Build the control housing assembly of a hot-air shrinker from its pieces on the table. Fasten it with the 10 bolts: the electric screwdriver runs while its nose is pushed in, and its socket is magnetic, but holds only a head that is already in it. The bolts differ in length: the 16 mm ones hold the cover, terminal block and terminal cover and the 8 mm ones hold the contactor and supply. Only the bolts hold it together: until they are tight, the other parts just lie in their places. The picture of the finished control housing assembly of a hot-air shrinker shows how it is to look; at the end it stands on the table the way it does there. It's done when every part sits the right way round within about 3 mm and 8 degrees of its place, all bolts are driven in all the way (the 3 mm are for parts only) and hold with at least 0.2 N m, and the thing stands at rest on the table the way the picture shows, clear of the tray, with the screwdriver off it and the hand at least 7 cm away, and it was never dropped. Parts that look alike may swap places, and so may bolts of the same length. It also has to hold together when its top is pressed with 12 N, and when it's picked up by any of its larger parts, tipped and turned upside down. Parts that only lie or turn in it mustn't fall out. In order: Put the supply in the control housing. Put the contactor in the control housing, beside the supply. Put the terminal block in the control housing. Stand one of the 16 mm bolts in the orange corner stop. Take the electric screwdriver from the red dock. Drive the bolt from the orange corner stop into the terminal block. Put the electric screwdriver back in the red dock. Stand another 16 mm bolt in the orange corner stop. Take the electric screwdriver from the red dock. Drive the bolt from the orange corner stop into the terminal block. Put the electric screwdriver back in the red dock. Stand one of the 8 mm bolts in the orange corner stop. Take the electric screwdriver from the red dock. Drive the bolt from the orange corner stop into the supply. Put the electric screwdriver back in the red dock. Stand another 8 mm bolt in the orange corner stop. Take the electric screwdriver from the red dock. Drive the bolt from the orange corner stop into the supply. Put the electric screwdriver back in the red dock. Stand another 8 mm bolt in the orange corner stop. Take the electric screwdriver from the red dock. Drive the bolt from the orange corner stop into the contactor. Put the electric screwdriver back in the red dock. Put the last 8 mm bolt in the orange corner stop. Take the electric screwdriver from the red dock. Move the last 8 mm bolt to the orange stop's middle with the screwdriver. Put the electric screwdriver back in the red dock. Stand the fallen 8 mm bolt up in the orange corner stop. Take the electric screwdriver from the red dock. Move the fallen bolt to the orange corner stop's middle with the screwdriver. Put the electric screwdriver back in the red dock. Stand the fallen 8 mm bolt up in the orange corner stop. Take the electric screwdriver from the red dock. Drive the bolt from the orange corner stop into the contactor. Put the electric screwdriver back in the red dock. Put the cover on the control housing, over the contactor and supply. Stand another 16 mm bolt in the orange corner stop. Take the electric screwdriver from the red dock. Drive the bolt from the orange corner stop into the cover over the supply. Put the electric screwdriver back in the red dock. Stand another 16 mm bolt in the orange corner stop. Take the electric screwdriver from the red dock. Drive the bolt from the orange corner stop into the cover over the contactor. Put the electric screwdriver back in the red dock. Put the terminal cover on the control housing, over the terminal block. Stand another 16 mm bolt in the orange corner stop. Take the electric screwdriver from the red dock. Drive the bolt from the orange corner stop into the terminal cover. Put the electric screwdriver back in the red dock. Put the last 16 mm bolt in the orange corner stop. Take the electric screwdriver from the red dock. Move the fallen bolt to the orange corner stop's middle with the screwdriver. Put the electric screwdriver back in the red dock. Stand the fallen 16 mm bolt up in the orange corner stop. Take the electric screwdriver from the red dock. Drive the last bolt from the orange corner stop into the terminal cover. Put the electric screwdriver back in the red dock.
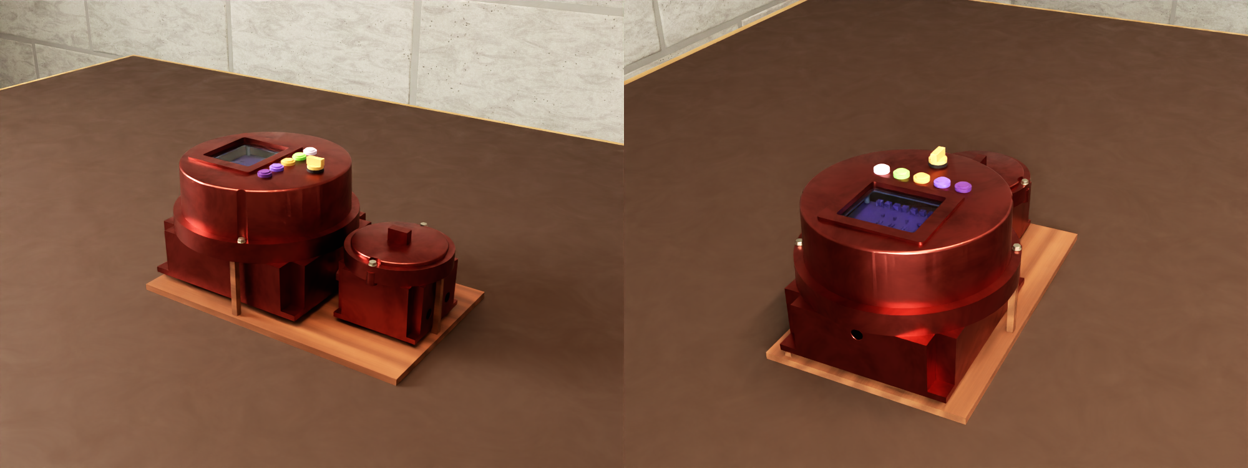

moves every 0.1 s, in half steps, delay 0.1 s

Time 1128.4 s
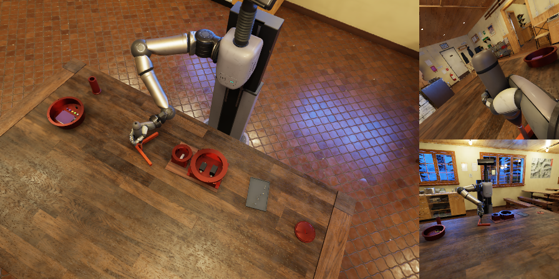C558 R446754396482521404402501519000t514541600i518547605m504546604r489546604e447704484

hold
R503496501
hold
hold
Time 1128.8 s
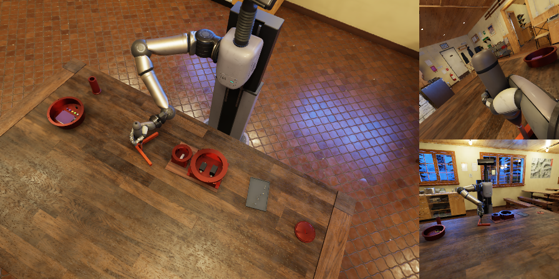C558 R446754396482521404402501519000t515541600i518547605m504546604r489546604e447704484

hold
hold
hold
hold
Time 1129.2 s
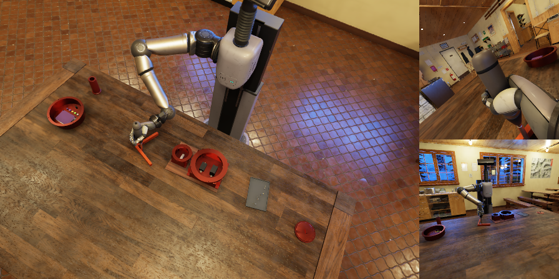C558 R446754396482521404402501519000t514541600i518547605m504546604r489546604e447704484

hold
R503498501
R501500502
R501502502
hold
R503498501
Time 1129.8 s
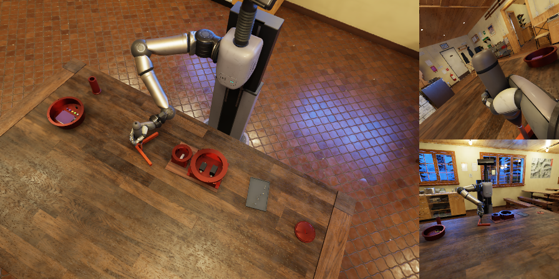C558 R446754396482520404402501519000t515541600i518547605m504546604r489546604e447704484

hold
hold
hold
hold
